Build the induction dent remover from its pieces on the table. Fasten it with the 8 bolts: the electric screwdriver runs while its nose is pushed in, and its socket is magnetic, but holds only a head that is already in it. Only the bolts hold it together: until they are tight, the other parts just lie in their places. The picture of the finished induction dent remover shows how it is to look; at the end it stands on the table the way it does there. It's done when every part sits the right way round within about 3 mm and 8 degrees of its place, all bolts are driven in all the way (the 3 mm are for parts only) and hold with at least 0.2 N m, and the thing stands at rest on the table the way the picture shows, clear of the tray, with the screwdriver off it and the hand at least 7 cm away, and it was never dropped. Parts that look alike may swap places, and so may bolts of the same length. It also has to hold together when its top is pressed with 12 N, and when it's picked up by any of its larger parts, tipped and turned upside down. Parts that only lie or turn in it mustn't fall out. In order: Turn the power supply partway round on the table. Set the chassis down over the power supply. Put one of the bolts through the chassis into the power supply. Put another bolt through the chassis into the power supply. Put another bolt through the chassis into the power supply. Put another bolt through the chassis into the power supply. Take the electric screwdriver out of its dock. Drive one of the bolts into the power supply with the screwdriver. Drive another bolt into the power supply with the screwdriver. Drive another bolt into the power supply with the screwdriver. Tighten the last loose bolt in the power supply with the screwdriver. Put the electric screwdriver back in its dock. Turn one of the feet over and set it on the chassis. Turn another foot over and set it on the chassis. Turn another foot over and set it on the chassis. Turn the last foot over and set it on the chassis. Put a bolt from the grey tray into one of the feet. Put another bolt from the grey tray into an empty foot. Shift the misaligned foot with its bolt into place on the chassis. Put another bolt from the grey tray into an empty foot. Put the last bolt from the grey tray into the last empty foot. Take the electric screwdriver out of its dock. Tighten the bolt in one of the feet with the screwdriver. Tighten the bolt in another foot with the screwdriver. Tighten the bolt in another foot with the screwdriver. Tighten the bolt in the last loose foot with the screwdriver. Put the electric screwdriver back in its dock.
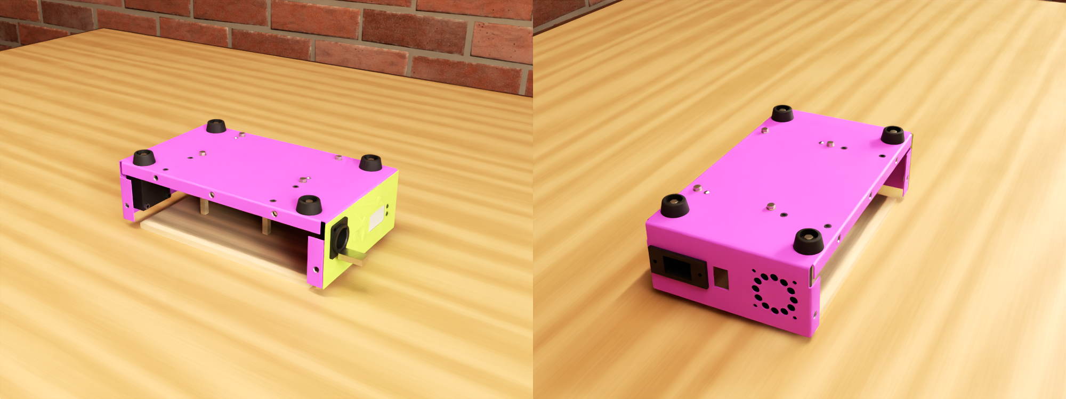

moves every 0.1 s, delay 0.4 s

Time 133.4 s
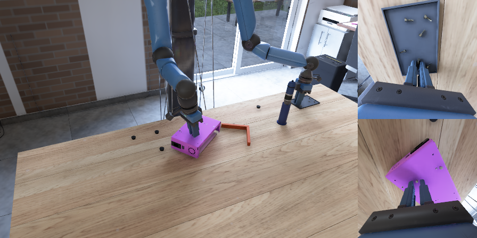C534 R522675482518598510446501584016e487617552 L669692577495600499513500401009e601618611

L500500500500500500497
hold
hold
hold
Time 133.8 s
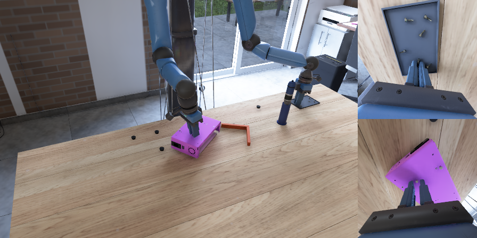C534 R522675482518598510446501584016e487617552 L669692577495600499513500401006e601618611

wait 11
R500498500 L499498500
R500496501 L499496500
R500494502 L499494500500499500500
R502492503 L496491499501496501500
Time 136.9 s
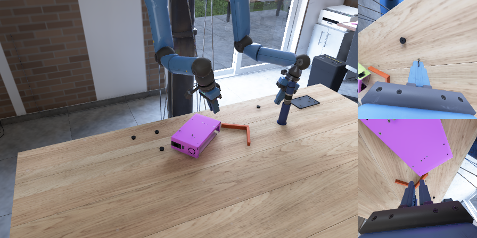C534 R547655504532593517450501587014e489619561 L626677553463592491593537503002e589621612

R518487517503501496500 L464481487512470514500
R517488516502501497500 L466483486513470516500
R516488515502500497500 L467485486513471517500
R516489514502500497500 L469485486513472518500
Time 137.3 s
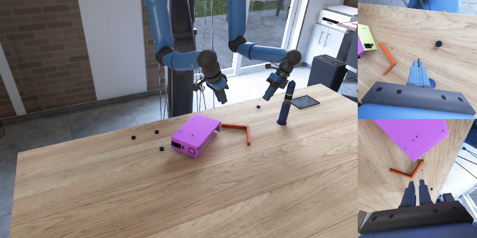C534 R556649513538590520451501587014e490620563 L609668548455588486572546553002e583622615

R515489513502501496500 L471484487514472519500
R513489513502501497500 L472482486514472519500
R514489514502500497500 L472481486515473519500
R515489514502500497500 L472482486516474518500
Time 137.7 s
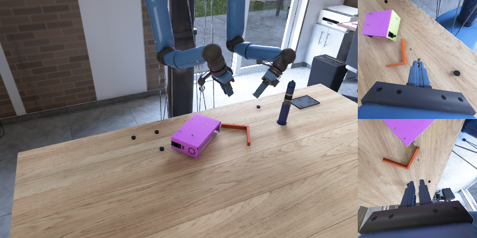C534 R562645519542588522452501588014e491620565 L596662542443580480535546582002e581622617

R515490514502501497500 L473482486516476518500
R514491513501501497500 L476483488515479517500
R510497510501500498500 L481487491511484513500
R506502506501500498500 L487491494507489509500
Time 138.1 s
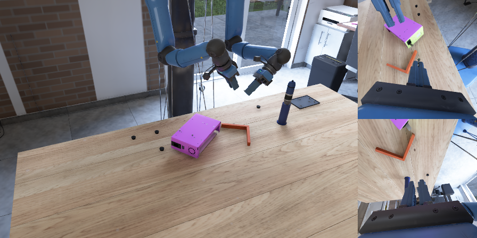C534 R569639526546585525453500588014e492620566 L582653535432566468480524595002e579623620

R502505503 L493495498504494505500
R500506501
hold
hold
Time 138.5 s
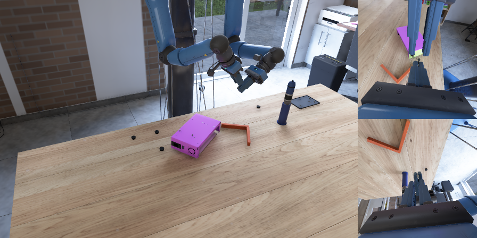C534 R574638530550583526453501588014e492620567 L574648530428558461453501589002e577623622

hold
L500499500
hold
hold
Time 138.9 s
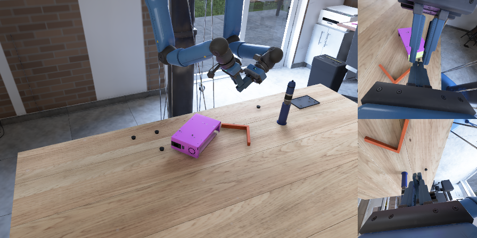C534 R574639531550583526453501588014e492620567 L573647530428557461452500588002e577623623

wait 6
R500502501
R500504501
R500505501
R499505502
R499504502
hold
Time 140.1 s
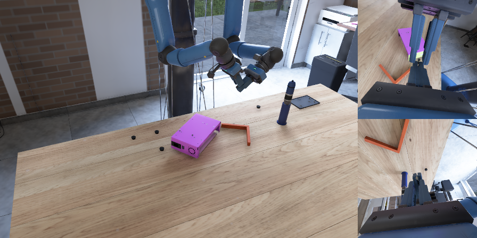C534 R574640531550583526453501588014e492620568 L573647530428557461452500588002e577623622

hold
R500500500500500500486
hold
hold
